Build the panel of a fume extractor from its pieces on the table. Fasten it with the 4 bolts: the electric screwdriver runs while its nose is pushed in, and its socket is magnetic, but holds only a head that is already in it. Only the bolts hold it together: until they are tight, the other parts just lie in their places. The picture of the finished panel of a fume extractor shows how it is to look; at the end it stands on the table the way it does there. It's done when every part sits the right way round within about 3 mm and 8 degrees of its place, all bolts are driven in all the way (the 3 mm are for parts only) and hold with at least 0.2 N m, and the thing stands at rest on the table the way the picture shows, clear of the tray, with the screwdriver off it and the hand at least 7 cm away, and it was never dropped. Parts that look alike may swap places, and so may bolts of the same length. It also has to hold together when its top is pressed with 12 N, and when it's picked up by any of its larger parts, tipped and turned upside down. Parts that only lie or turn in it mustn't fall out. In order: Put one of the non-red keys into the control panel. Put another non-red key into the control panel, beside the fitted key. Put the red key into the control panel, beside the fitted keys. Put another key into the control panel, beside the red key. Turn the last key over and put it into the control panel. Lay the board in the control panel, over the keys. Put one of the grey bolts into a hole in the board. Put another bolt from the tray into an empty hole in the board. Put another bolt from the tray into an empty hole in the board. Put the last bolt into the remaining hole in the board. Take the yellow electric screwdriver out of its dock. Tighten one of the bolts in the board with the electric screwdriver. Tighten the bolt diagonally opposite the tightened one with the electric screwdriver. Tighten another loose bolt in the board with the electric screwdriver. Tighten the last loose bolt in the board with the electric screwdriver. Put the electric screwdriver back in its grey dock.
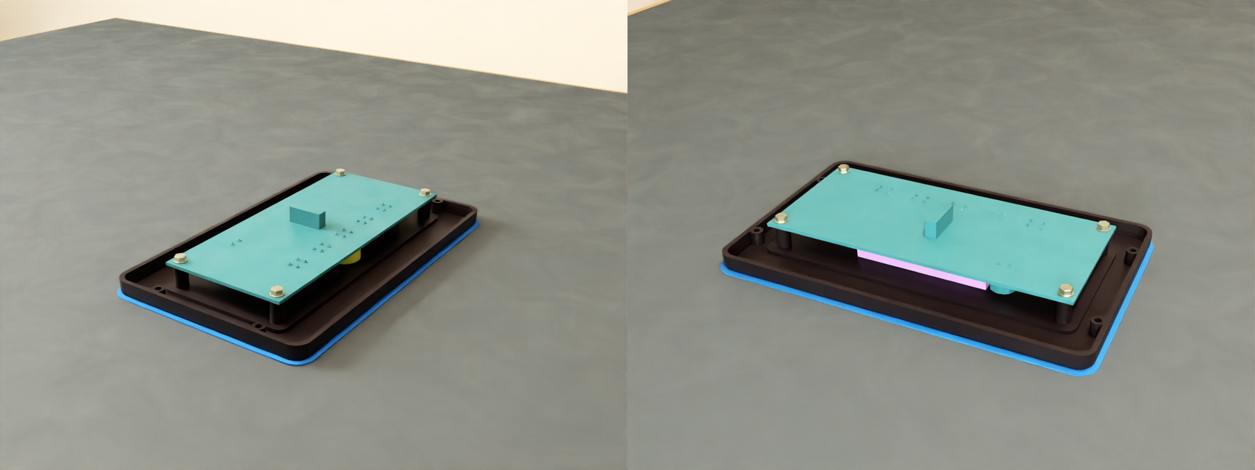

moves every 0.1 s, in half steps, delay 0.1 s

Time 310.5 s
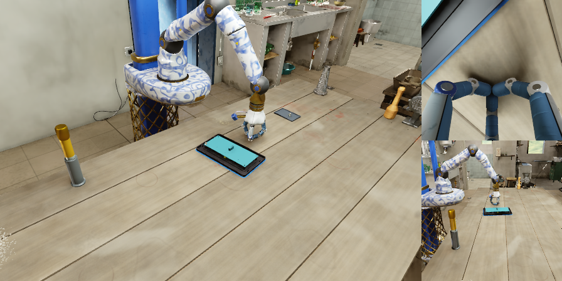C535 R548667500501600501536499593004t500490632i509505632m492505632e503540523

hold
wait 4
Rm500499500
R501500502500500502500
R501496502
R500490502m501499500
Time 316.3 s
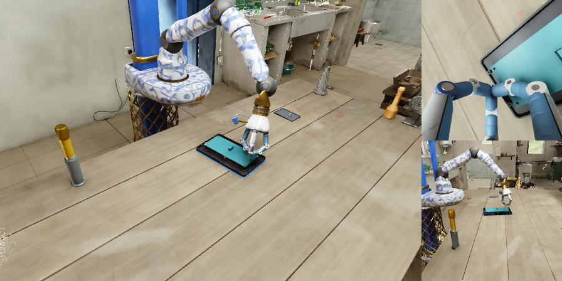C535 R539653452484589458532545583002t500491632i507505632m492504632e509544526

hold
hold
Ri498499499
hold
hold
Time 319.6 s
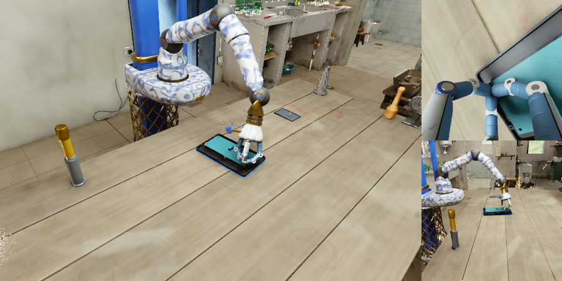C535 R534661448484589458532545583002t500491632i507504632m492504632e509549522

hold
Ri499499500
Rt500501500
hold
hold
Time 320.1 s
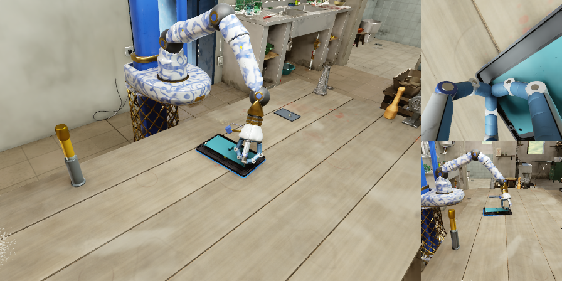C535 R534661448484589458532545583001t500492632i507504632m493504632e509549522

Rt500502499i498499499m502500499
R498500500500500502500
R499500498
R500500500m502499499
hold
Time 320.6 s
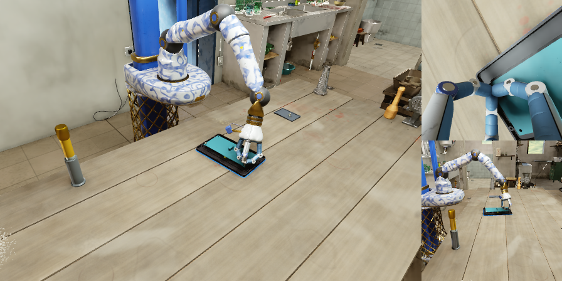C535 R534661448483589458532545583000t500492632i507504632m493504632e509549522

hold
R500502502
hold
R501500502
R502500500504500499500
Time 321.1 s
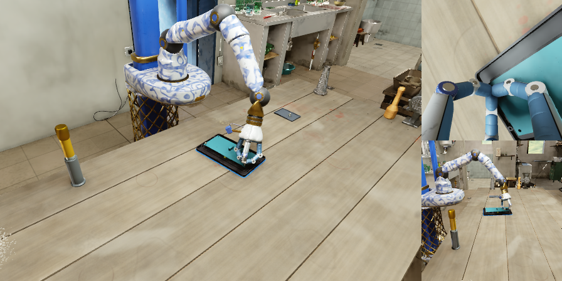C535 R534661449483589458532545583000t500492632i507504632m493504632e509549523

R500500500509500496500
R499498498514500493500
R497498495518500492500
R497498495523500491500
R497500495525500492500
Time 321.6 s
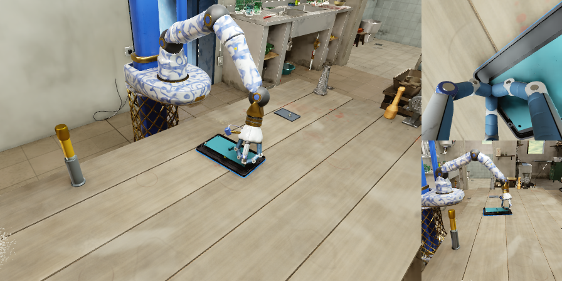C535 R534661449487593467533536587000t500492632i507504632m493504632e504549517

R497500495525500490500
R497500495523500489500
R498500493523498489500
R497502495521498491500
R497500497514500493500
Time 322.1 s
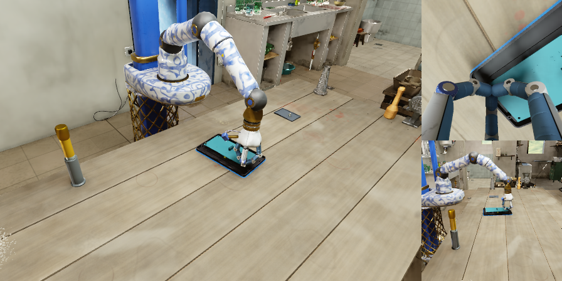C535 R534661448495599488535513593000t500492632i507504632m493504632e493554507

R498500500
hold
hold
hold
hold
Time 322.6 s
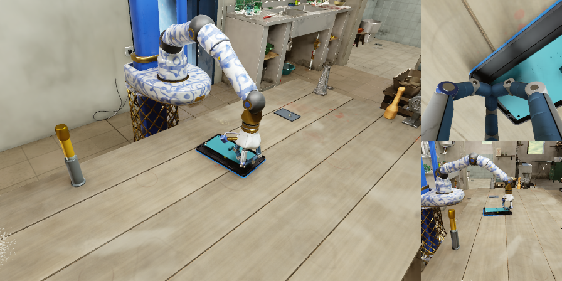C535 R534661448498600494535506593000t500492632i507504632m493504632e490556505

hold
hold
R500500500502500500500
R500502500504500499500
R498504500504500499500
R498502500504500499500
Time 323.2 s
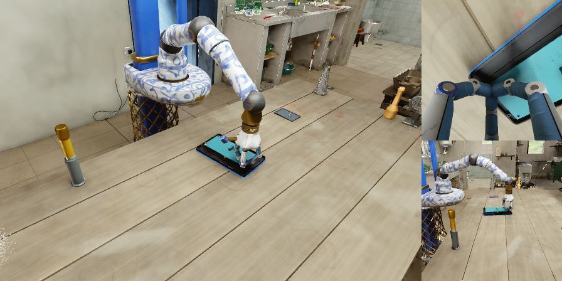C535 R534662448498600496535504594000t500492632i507504632m493504632e490557504

R500502500505500497500
R500502498505500497500
R500500498504500499500t500501500i499499499m501500499
Rt500497500i502501500m498501500
R498500500t500494500i505503500m495503500
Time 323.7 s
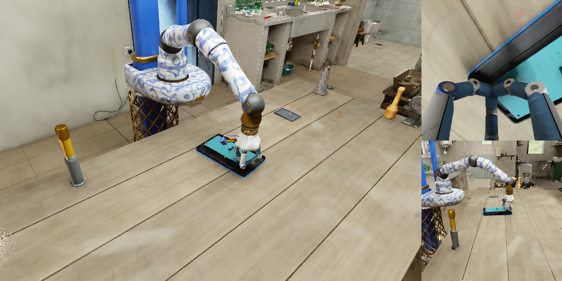C535 R534662448499600500535500594000t500492632i507504632m493504632e489559503

Rt500493501i506503501m494504501
hold
Rt500498500
hold
hold
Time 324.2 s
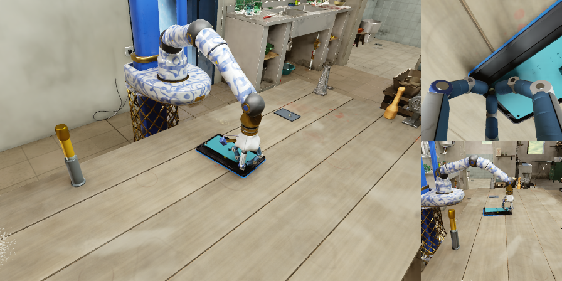C535 R533662447499600500535500594014t500485633i512507633m487508633e489559503

hold
hold
R500498500
R500494500
R502488499
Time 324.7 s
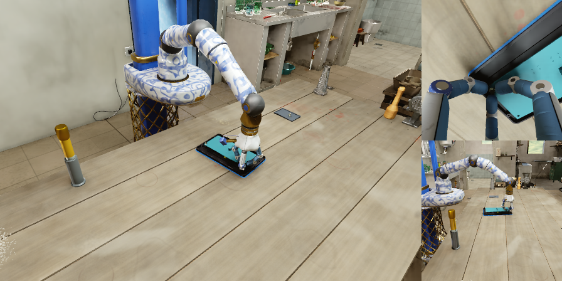C535 R533662447499600500535500594014t500485632i512507633m487508633e489559503

R504480499
R508472500
R510464501
R513462499
R513462499
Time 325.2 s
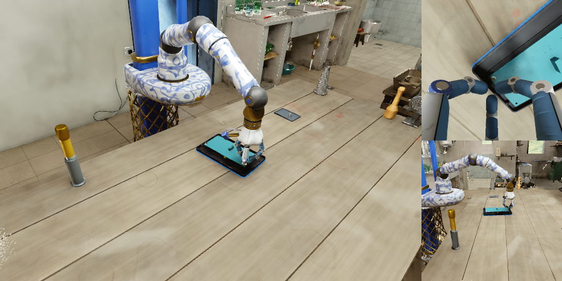C535 R535655447500600500535500594014t500485632i513507633m487508633e489557504

R512468501
R510476502
R508486502
hold
hold
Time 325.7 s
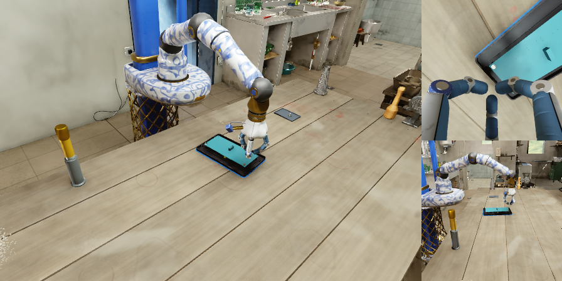C535 R538649447499600500535500594014t500485632i513507633m487508633e490554505

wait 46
R501500502m501499499
R506500510
R513500524500498500500
R526502544500496500500
R538502561500494500500
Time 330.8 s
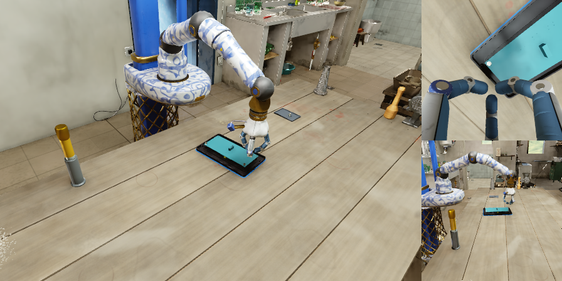C535 R540649451499600500534500594013t500485632i513507633m487507632e491553506

R545502575500494500500
R549500583500494500500
R553500586500492500500
R555500586502492500500
R553502584502492500500
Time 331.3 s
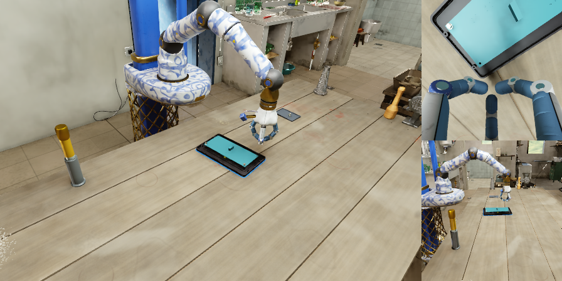C535 R553650472499600499528501596013t500485632i513507633m487507632e497546514

R553506584500492498500
R553504584500492498500
R553500584500492500500
R557498585502492500500
R557500586502492500500
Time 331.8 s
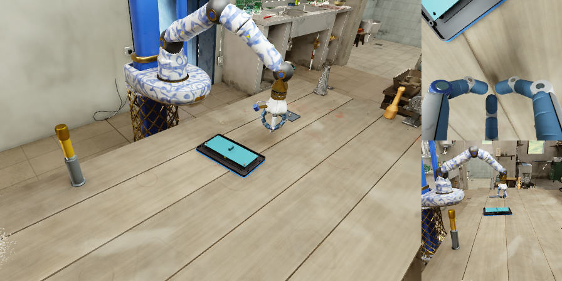C535 R567650495500600499521501598013t500485632i513507633m487507632e505543523

R554502588500492500500
R554502588500492500500
R557500586500492500500
R560498589500492498500
R556502588500492498500
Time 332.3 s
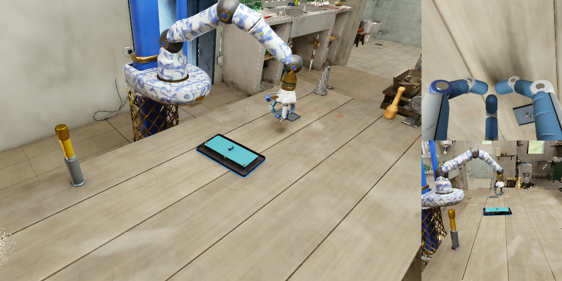C535 R583650518499600499514501599013t500485632i513507633m487507632e515544534

R552506587500494500500
R552506587500494500500
R550504587500492500500
R552502587500492498500
R555502586500492498500
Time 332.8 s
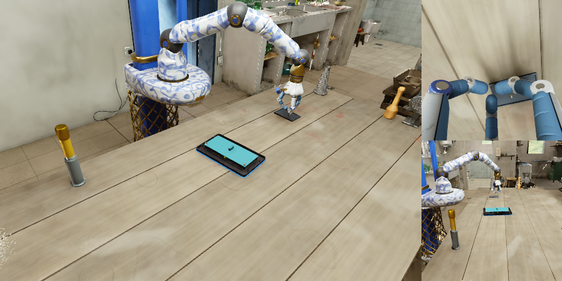C535 R595651539499600499508501600013t500485632i513507633m487507632e525550546

R549504574500492498500
R540506564500494500500
R526502544
R516498527500498498500
R507498512
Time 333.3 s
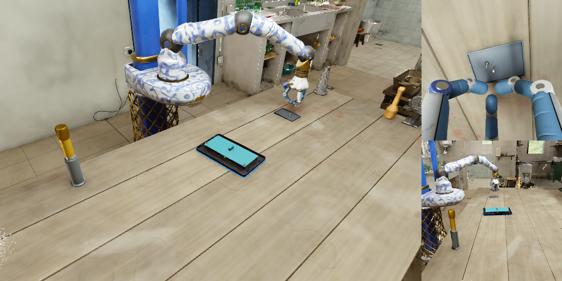C535 R607652559499600499502501600013t500485632i513507633m487507632e532559557

hold
R500500500
hold
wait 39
R498502500
R496510499500504500500
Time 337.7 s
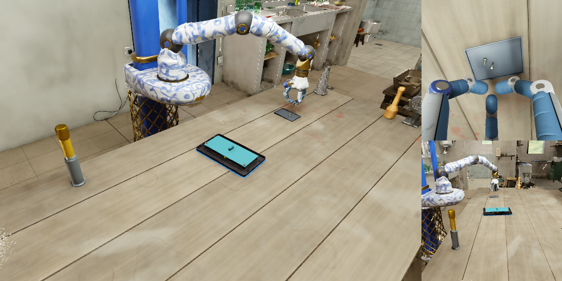C535 R608652559500600500502500600013t500485632i513507633m487507632e532559557

R495520497500508500500
R491532496500514500500
R487540495500516500500
R489542495500514500500
R491540496500512500500
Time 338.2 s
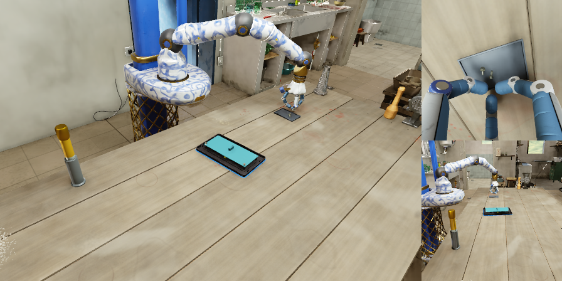C535 R606660559500600500512500599013t500485632i513507633m487507632e533561557

R495532497
R496520499
R498512500
R500508500
hold
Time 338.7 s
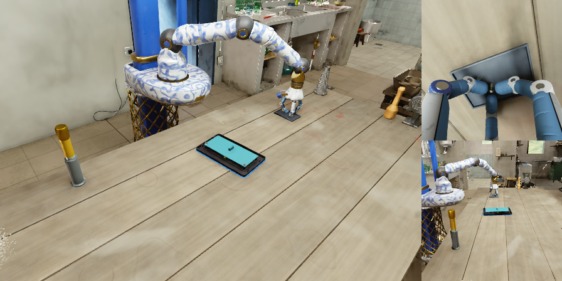C535 R604666558500600500516500599013t500485632i513507633m487507632e534564556

hold
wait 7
R500500500
R500502500
R502506499
R502506499
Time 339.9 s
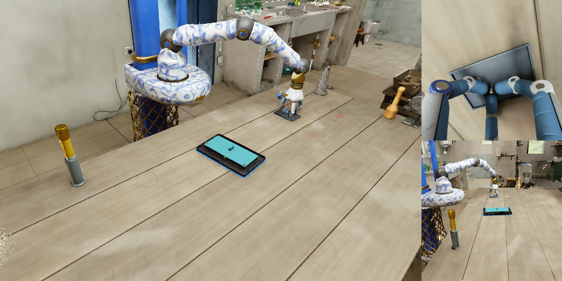C535 R605667558500600500516500599013t500485632i513507633m487507632e534565556

R500506500t500500501
R498498500
hold
hold
hold
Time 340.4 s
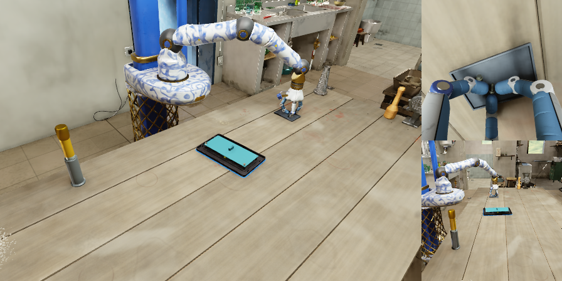C535 R605668558500600499516501599013t500486632i513507633m487507632e534565556

hold
R500500500
hold
hold
hold
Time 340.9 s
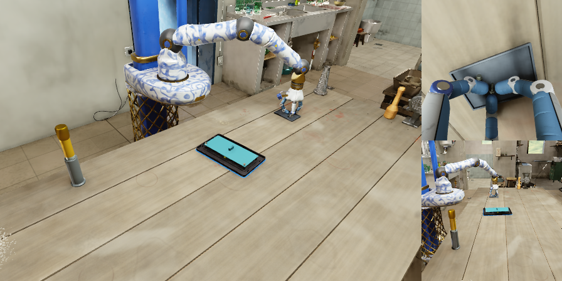C535 R605668558500600500516501599013t500486633i513507633m487507632e534565556

Rt500502500i497499499m503499500
R500500502502502500500t500502499i497498498m502499499
Rt500502499i497498498m502499499
R501502502t500502499i497498499m502499499
Ri498499499
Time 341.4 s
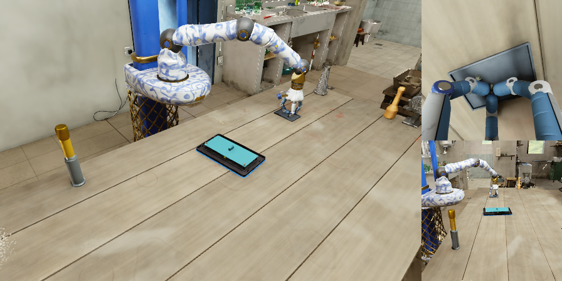C535 R605668558499600500516500599008t500488632i510506631m490506632e534566556

R500502502
R500502502t500501500
hold
R502504500m501499500
Ri499499500
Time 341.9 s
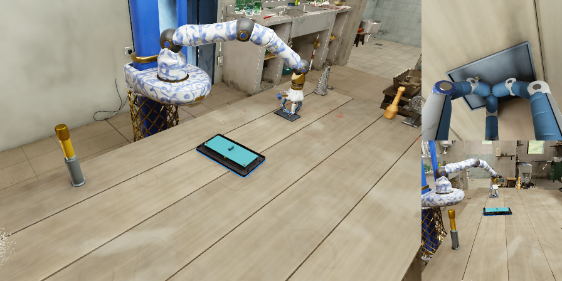C535 R605668559499600500516500599005t500489631i508505631m491506631e534566557

hold
hold
hold
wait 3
Ri498500499
Rt500503499i496498498m503498498
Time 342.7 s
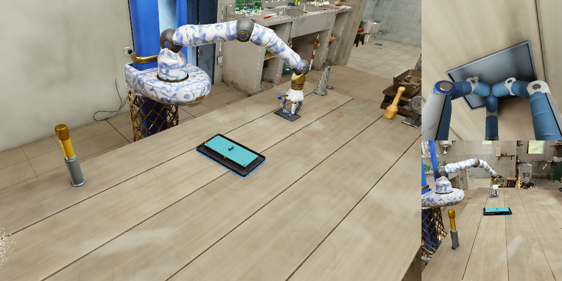C535 R605668559500600500516500599004t500490631i508504631m491505631e534566557

Rt500504498i494497496m505497497
hold
Rm506497496
hold
hold
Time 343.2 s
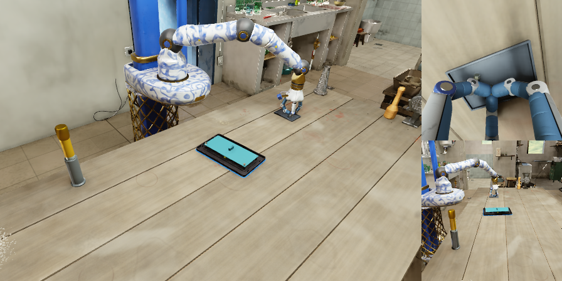C535 R605668559500600500516500599003t500491631i507504631m491505631e534566557

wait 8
Ri494498497
hold
hold
R498502500i495498497
R498500501m505497497
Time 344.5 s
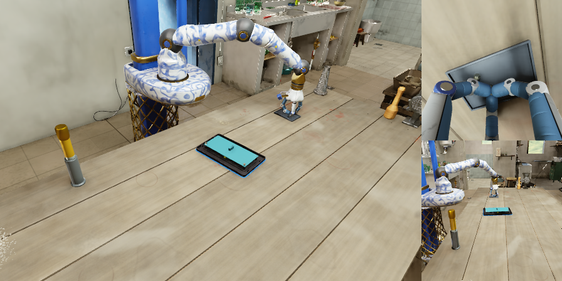C535 R605668559500600500516500599003t500491631i507504631m491505631e534566557

R498492500
R500482498
R499470496
R495462495t500502499
R485460486
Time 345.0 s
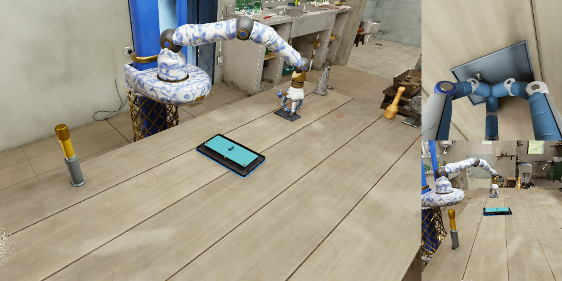C535 R605666558500600500516500599003t500491631i507504631m491505632e534564556

R474462473500498500500i495499497
R457470456500496500500
R444484443500494502500
R436494434501494502500m506497496
R433498431502494500500
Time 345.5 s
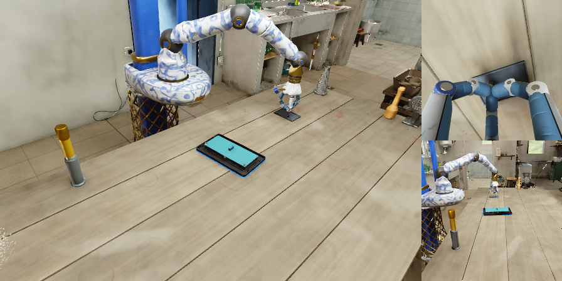C535 R598657551500600500515500599003t500491631i507505631m491505632e527551550

R431500429500494500500
R427502428500494502500
R428504426500494502500i496498497
R429504429500494502500
R429504429500494502500
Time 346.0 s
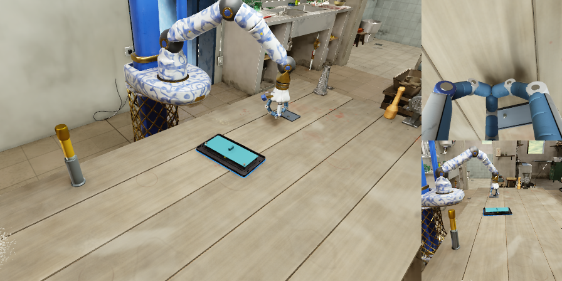C535 R578657530500600500508500600003t500491631i507505631m491505632e516542538

R428504424500494500500
R427504422500494500500
R429500422500494502500
R435500430500494502500m506497495
R445502441
